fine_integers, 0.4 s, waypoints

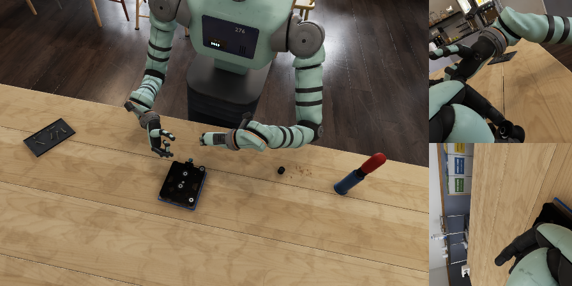R 510 -43 936, 23 89 40, 69 14 -71, 21, tips 13 16 104, 13 63 106, 5 36 62. L 410 34 858, -25 -33 -91, -43 88 -21, 5, tips 13 -26 104, 13 -50 106, 5 -37 53. Base. Camera 846 158 1554, -53 -12 -84, -32 94 7
50990,-4345,93565,-11714,-2489,-8264,2139,1282,1582,10443,1283,6326,10578,506,3636,6232,41046,3399,85841,5676,-27298,4040,532,1282,-2561,10412,1311,-4966,10563,533,-3740,5318,0,0,0

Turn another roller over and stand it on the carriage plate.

50981,-4344,93559,-11715,-2490,-8245,2072,1278,1602,10446,1239,6294,10573,479,3667,6172,48057,1582,92353,6978,-23330,9030,0,1368,-3418,10220,1452,-4059,10280,527,-3737,5336,1,-22,-1
